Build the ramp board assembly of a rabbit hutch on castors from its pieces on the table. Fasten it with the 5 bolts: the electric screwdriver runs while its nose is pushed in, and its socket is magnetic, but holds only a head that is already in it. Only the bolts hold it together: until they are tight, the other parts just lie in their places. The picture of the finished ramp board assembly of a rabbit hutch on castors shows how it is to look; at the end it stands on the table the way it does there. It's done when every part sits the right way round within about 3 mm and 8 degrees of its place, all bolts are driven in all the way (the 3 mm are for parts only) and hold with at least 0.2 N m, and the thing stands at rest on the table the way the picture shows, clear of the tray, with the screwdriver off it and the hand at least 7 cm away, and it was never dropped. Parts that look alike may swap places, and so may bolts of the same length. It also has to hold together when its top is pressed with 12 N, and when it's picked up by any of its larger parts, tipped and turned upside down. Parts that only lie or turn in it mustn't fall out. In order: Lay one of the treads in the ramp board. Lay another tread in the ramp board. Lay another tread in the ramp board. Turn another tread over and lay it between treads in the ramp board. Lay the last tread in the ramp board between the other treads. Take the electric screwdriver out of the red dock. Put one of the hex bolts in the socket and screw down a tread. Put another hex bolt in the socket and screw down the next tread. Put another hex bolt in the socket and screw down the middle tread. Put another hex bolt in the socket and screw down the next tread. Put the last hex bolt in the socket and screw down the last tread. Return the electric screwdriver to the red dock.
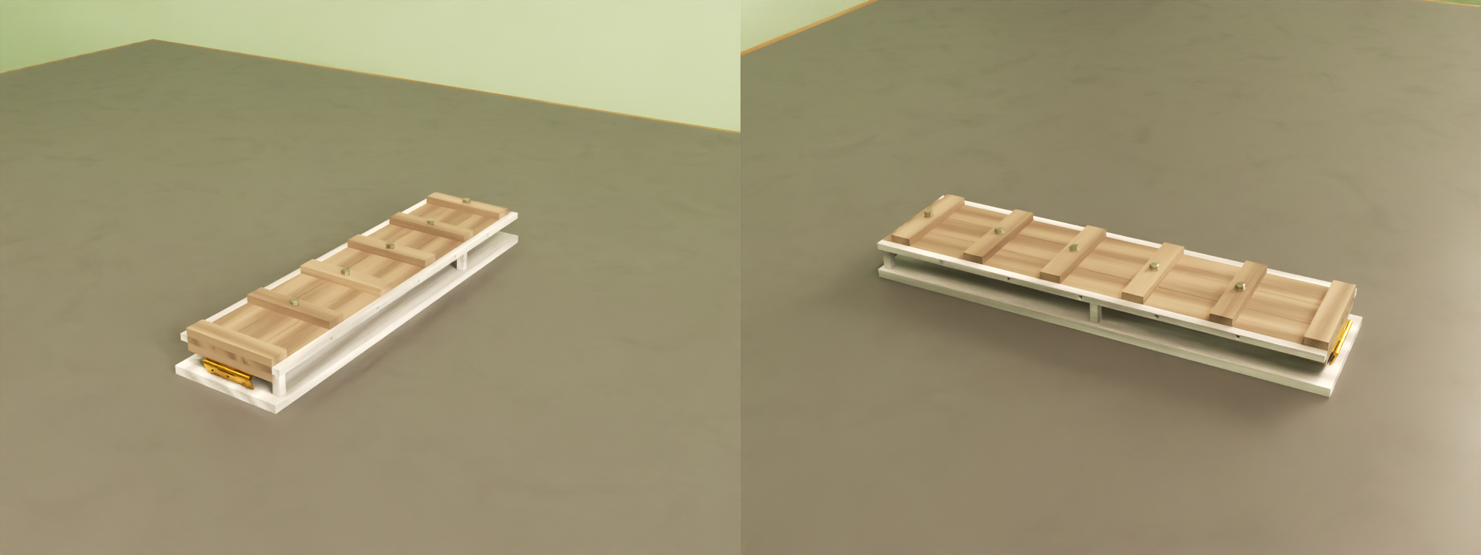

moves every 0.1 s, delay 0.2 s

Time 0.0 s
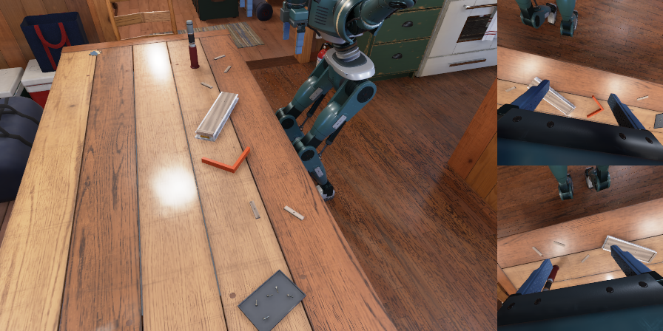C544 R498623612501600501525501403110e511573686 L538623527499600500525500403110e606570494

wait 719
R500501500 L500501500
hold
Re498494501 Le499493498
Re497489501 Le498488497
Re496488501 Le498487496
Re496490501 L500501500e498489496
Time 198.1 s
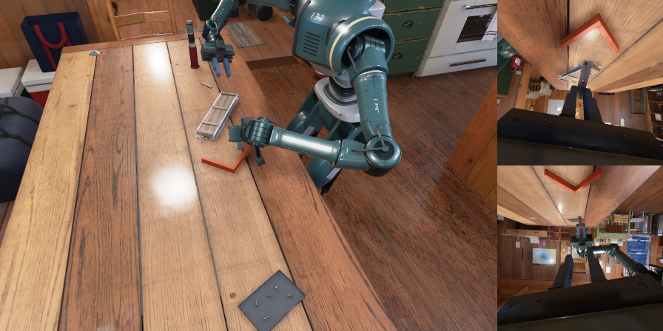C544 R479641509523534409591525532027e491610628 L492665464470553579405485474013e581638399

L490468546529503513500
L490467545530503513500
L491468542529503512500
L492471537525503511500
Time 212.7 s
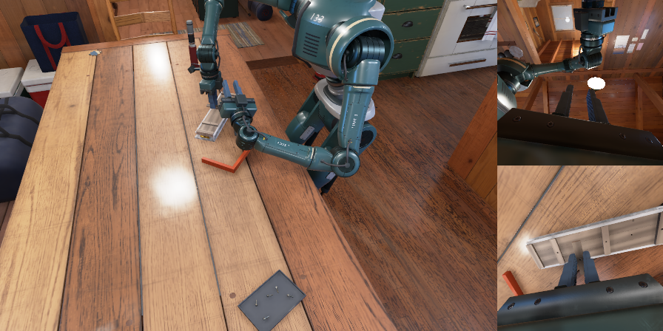C544 R465689530502600498529501596014e475594593 L485639493475466591410475465026e572672431

R500509499
hold
hold
hold
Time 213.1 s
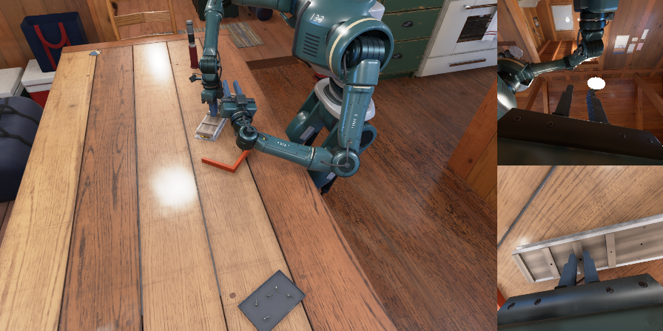C544 R465697531500600500528500596014e474600591 L485639493475466591410475465026e572672431

R500500500
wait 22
R500501500
R500502500
R501503500499500501500
R501504499
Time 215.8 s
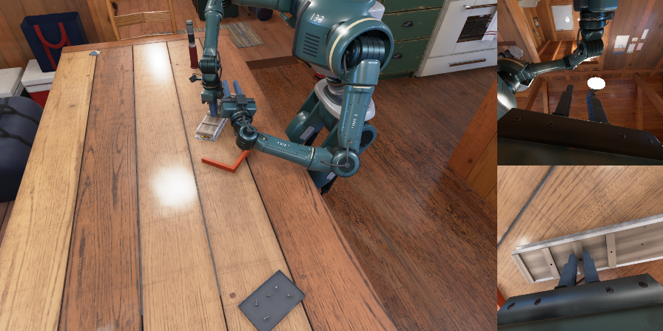C544 R465698531500600500528500596014e474600591 L485639493475466591410475465026e572672431

R500503500500500500500
R500502500
hold
hold
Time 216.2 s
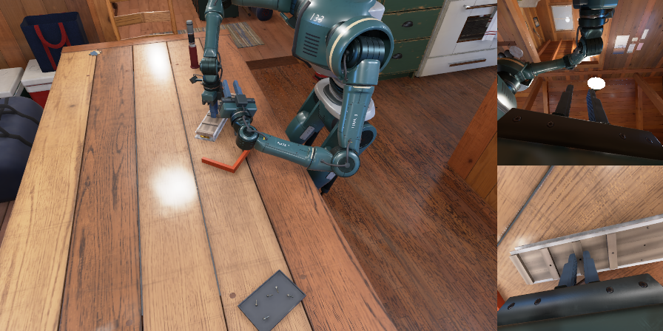C544 R465699530500600499528501596014e474601591 L485639493475466591410475465026e572672431

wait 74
R500501500500500500514
R500501500500500500513
hold
hold
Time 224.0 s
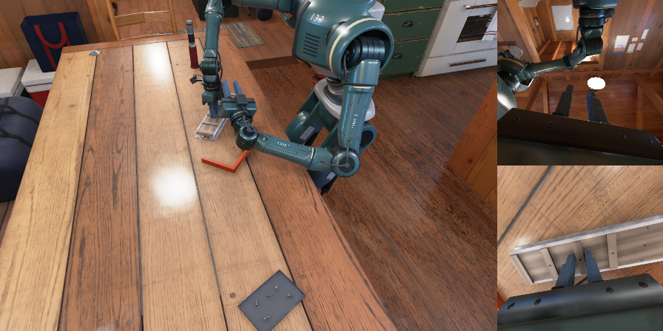C544 R465699531500600499528501596024e474601591 L485639493475466591410475465026e572672431

R500498500
R500491500
R499484501
R498478509500502500504
R495478520500504500500
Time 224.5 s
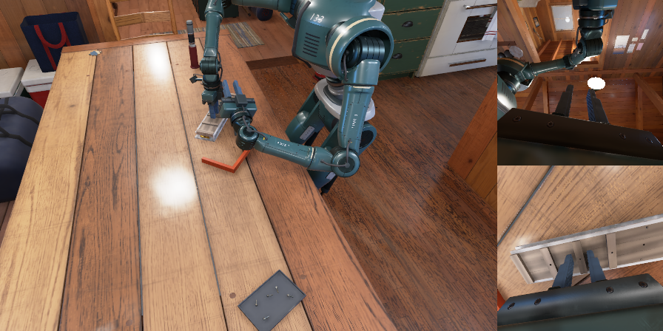C544 R465697530500600499528501596027e474600592 L485639493475466591410475465026e572672431

R493487535500505500497
R492497546500507499500e514506545
R490501549500508500500
R489501551500508500500
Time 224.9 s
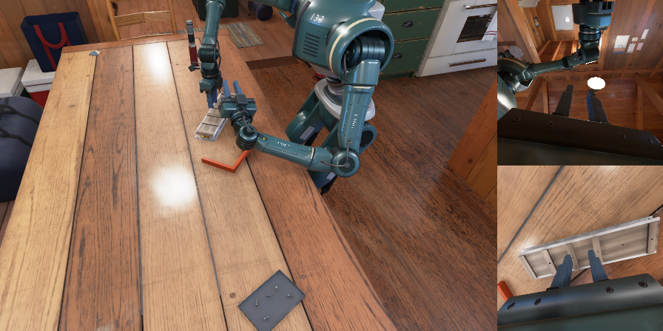C544 R463689539499600499533501594029e477595602 L485639493475466591410475465026e572672431

R489500550500507500500e522509542
R489501550501508500500 Le501497502
R489502551501508500500
R489501549500508500500
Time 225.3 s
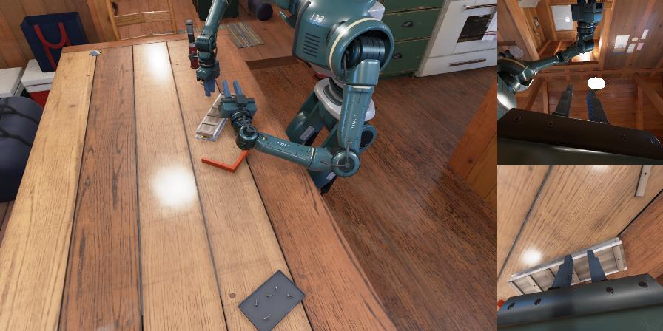C544 R459689560499600498543502590028e486599621 L485639493475466591410475465026e572671431

R489499548500508500500
R491502549501508500500
R490503549501508500500
R491506544500507500500
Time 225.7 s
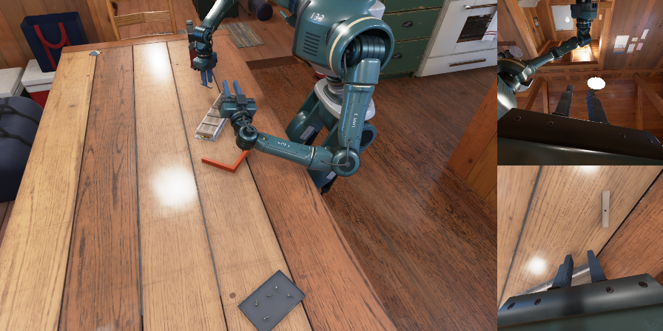C544 R454690582499600499554502584028e496601634 L485639493475466591410475465026e572671432

R493517532500505500500
R496528518500503500500
R498529508
R499524503
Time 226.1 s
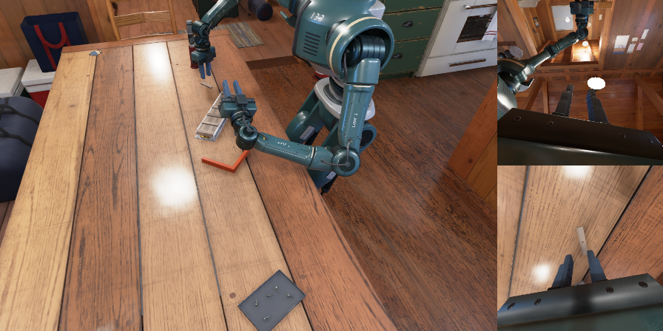C544 R450694600499600499562502578028e503603641 L485639493475466591410475465026e572671432

R500517500
R501511499
R500505500
hold
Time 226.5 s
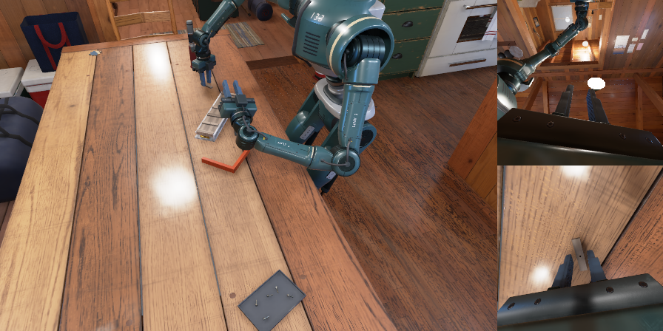C544 R450704602499600499563501578028e500607638 L485639493475466591410475465026e572671432

hold
hold
hold
hold
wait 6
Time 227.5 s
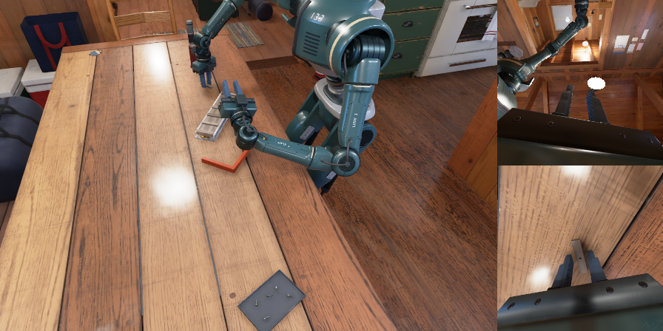C544 R450705602499600499563501577028e500607638 L485639493475466591410475465026e572671432

hold
hold
R500500500500500500495
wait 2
R500500500500500500495
hold
R500500500500500500495
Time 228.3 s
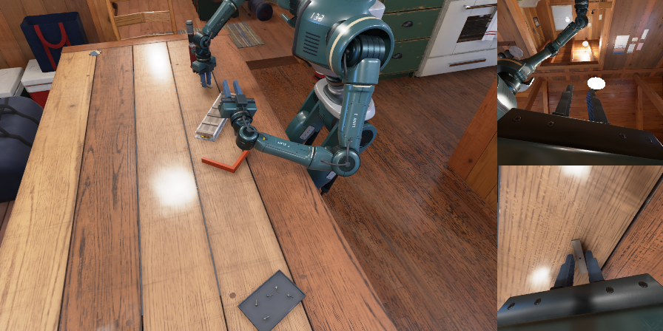C544 R450705602499600499563501577018e500607638 L485639493475466591410475465026e572671432

hold
R500500500500500500496
hold
R500500500500500500496
R500500500500500500505
hold
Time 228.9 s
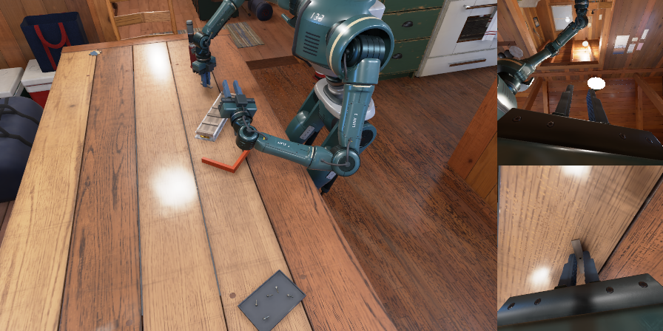C544 R450705602499600499563501577014e500607638 L485639493475466591410475465026e572671432

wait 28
R500497500 L501501496499500499495
R500490500 L502504488496500498500
R501479499 L504508476491500498500
R502469497500499500500 L506512464486500497495
R506468488500497500500 L508515456484500495500
